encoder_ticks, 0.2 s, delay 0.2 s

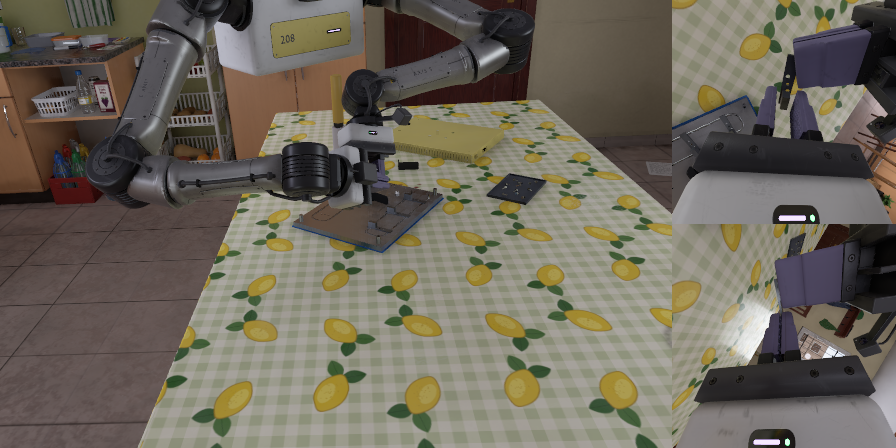R joints 28 44 -42 106 107 -63 -3, 441 -128 184, -9 90 -44, -50 34 80, 1. L joints 74 9 -105 116 30 -75 111, 397 -108 167, 50 -34 -80, -21 -94 27, 21. Torso joints 380. Base. Camera 1109 -697 571, -72 51 -47, 60 80 -6
2369,2546,1573,3255,3261,1336,2010,1,2887,2146,848,3363,2392,1195,3306,21,380,0,0,2048

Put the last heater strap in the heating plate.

2369,2546,1573,3255,3261,1335,2010,0,2887,2146,848,3363,2392,1195,3306,1,380,0,0,2048
